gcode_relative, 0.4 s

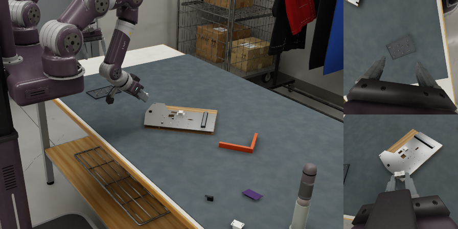R 403 -105 154, 70 17 -69, 20 -98 -4, 24. L 428 347 194, 10 -14 -98, -85 50 -16, 80. Base. Camera -405 -1397 845, 53 72 -45, 81 -59 2

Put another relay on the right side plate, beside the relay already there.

T1 G91 G1 X16.4 Y30.0 Z14.5 A-5.8 B-14.6 C14.4 S17.6
T2 G91 G1 X6.8 Y-50.3 Z32.3 A-9.4 B5.6 C23.4 S72.5
